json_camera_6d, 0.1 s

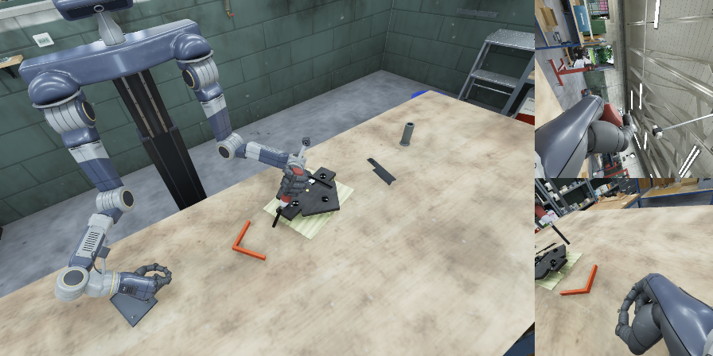R -313 286 800, 38 -9 92, 84 45 -31, 0, tips 18 38 105, 19 51 108, 6 45 62, -10 43 56, -22 42 51. L 35 -2 703, -70 1 -72, -63 -50 60, 0, tips 36 -63 103, 20 -35 71, 5 -34 70, -9 -31 65, -22 -30 62. Base. Camera 829, -12 -72 -68
{"right": {"position": [-0.313, 0.286, 0.800], "rotation": [0.382, -0.890, -0.249, 0.840, 0.447, -0.307], "gripper": 0.000, "thumb": [0.018, 0.038, 0.105], "index": [0.019, 0.051, 0.108], "middle": [0.006, 0.045, 0.062], "ring": [-0.010, 0.043, 0.056], "little": [-0.022, 0.042, 0.051]}, "left": {"position": [0.035, -0.002, 0.703], "rotation": [0.350, -0.868, -0.353, -0.625, -0.497, 0.602], "gripper": 0.000, "thumb": [0.036, -0.063, 0.103], "index": [0.020, -0.035, 0.071], "middle": [0.005, -0.034, 0.070], "ring": [-0.009, -0.031, 0.065], "little": [-0.022, -0.030, 0.062]}, "base": [0.000, 0.000, 0.000]}

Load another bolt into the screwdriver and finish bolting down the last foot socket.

{"right": {"position": [-0.265, 0.284, 0.794], "rotation": [0.427, -0.829, -0.362, 0.787, 0.538, -0.303], "gripper": 0.000, "thumb": [0.018, 0.043, 0.103], "index": [0.020, 0.048, 0.106], "middle": [0.006, 0.045, 0.062], "ring": [-0.010, 0.043, 0.056], "little": [-0.021, 0.041, 0.051]}, "left": {"position": [0.000, 0.015, 0.676], "rotation": [0.459, -0.841, -0.285, -0.596, -0.530, 0.603], "gripper": 0.001, "thumb": [0.034, -0.065, 0.101], "index": [0.021, -0.044, 0.056], "middle": [0.005, -0.046, 0.059], "ring": [-0.011, -0.044, 0.054], "little": [-0.021, -0.039, 0.047]}, "base": [0.000, 0.000, 0.000]}
